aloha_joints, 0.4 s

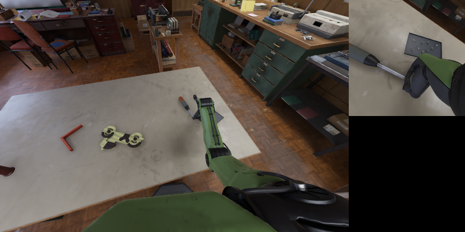R joints 26 5 75 -89 72, 578 -192 773, 0 51 -86, 33 -82 -48, 0, tips 18 41 106, 19 53 108, 6 45 64, -10 42 57. Torso joints 712. Base. Head -5 54. Camera 123 -7 1458, 59 -5 -81, -9 -100 0
[0.455, 0.088, 1.304, -1.557, 1.261, 0.00, 0.018, 0.041, 0.106, 0.019, 0.053, 0.108, 0.006, 0.045, 0.064, -0.010, 0.042, 0.057, 0.712, 0.000, 0.000, 0.000, -0.086, 0.941]

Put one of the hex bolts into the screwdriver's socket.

[0.447, 0.091, 1.317, -1.562, 1.270, 0.00, 0.019, 0.044, 0.104, 0.020, 0.050, 0.105, 0.006, 0.045, 0.064, -0.010, 0.042, 0.058, 0.712, 0.000, 0.000, 0.000, -0.087, 0.940]
